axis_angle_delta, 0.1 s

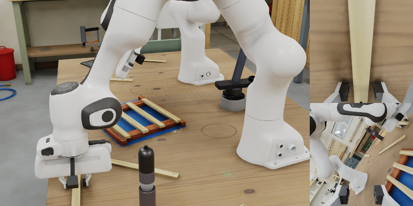R 391 -47 217, 0 100 0, 50 0 -86, 36. L 631 410 15, 0 0 -100, 100 -3 0, 36. Camera 587 1299 625, -18 -90 -40, -98 21 -2

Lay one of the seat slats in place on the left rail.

right position: 0.0 0.0 0.0
left position: 0.0 0.0 0.0; gripper: 0.0
